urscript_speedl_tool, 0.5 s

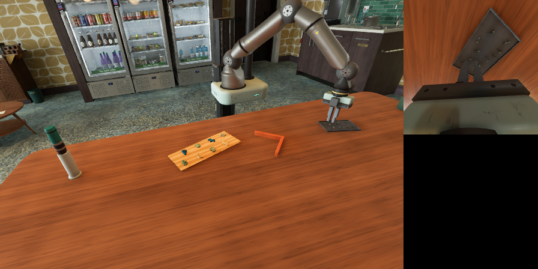R 586 488 850, -6 100 -5, 63 0 -78, 10. Base. Camera 522, -4 53 85, 100 8 0

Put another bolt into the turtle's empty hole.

speedl(in_tool([0.020, 0.000, 0.031, 0.00, 0.00, -0.03]), a=5)
rq_move(232)
set_base([0.000, 0.000, 0.000])
